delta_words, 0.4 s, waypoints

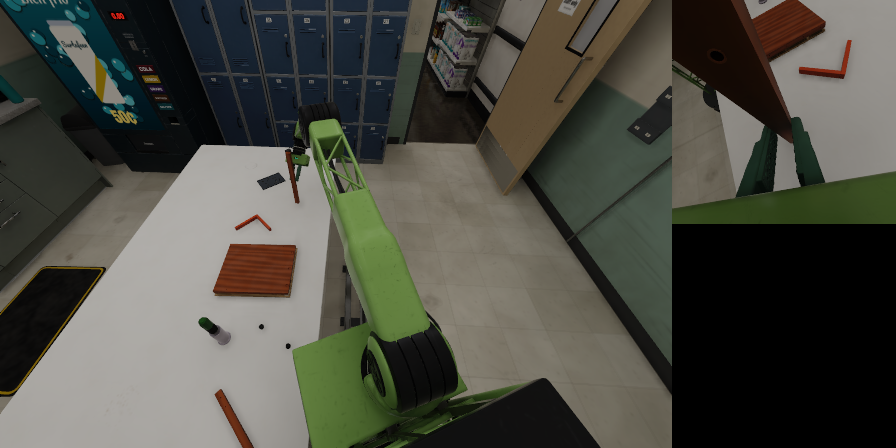R -215 798 955, -20 69 -70, -95 3 30, 20. Base. Head -19 50. Camera 964, 0 77 64, 100 0 0

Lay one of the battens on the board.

R left 30 up 20 near 60 tipnear 16 cw 31 tipright 9 close 19 B500500500 E501500
